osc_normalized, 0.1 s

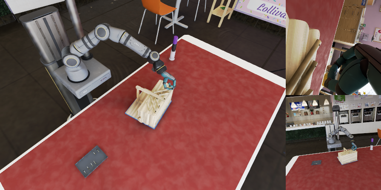R 623 269 180, 47 -58 -66, 77 64 -1, 0, tips 15 34 90, 16 44 92, 5 36 58. Base. Camera 923 -312 946, -41 46 -79, 74 67 1

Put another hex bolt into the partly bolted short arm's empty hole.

[-0.004, -0.001, 0.001, -0.033, -0.028, 0.001, 1.00, 0.000, 0.000, 0.000, 0.000, 0.000, 0.000, 0.000, 0.000, 0.000, 0.000, 0.000, 0.000]
